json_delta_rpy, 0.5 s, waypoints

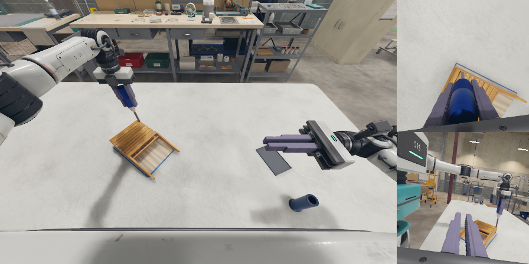R 339 -193 302, 0 100 0, 100 0 0, 10. L 635 324 191, 1 0 -100, 0 -100 0, 37. Base. Head 0 52. Camera 144 0 601, 62 0 -79, 0 -100 0

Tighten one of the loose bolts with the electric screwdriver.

{"right": {"position": {"x": 0.8, "y": 0.1, "z": -0.4}, "rotation": {"roll": -0.4, "pitch": 0.0, "yaw": 0.1}}, "left": {"position": {"x": -20.0, "y": 10.0, "z": 40.0}, "rotation": {"roll": 0.0, "pitch": 0.1, "yaw": -0.1}, "grip": 0.00}, "base": {"forward": -0.1, "left": 0.0, "turn_left": 0.0}, "head": {"pan": 0.1, "tilt": 0.1}}
